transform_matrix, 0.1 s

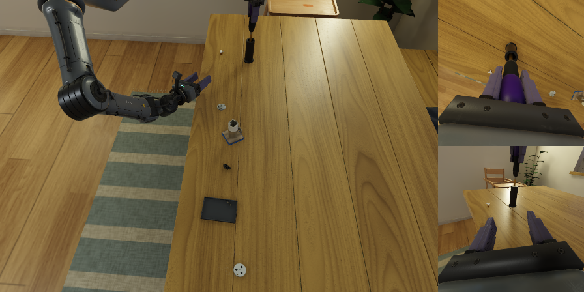R 345 -35 119, 25 97 -8, 94 -22 26, 60. L 444 288 225, 0 0 -100, 57 -82 0, 34. Base. Camera 750 -846 918, -22 54 -81, 93 38 0
right matrix: -0.238 0.939 0.247 0.345 0.141 -0.219 0.966 -0.035 0.961 0.265 -0.080 0.119; gripper: 0.060
left matrix: 0.820 0.573 0.000 0.444 0.573 -0.820 -0.005 0.288 -0.003 0.004 -1.000 0.225; gripper: 0.034
base: 0.000 0.000 0.000

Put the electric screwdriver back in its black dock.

right matrix: -0.238 0.939 0.249 0.345 0.142 -0.220 0.965 -0.036 0.961 0.266 -0.081 0.119
left matrix: 0.819 0.573 0.002 0.445 0.573 -0.819 -0.005 0.288 -0.002 0.005 -1.000 0.196; gripper: 0.000
